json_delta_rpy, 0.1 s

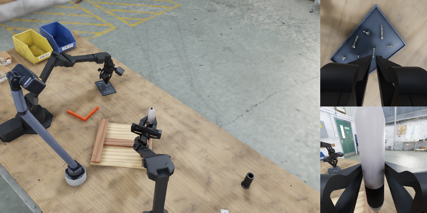R 403 -113 224, 89 45 -1, 45 -89 1, 32. L 576 422 37, 0 1 -100, 92 40 0, 7. Camera -453 -778 1339, 59 43 -69, 66 -74 10

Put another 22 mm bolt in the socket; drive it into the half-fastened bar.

{"right": {"grip": 0.34}, "left": {"position": {"x": 0.7, "y": -0.2, "z": -1.1}, "rotation": {"roll": 0.0, "pitch": -0.1, "yaw": 0.0}}}
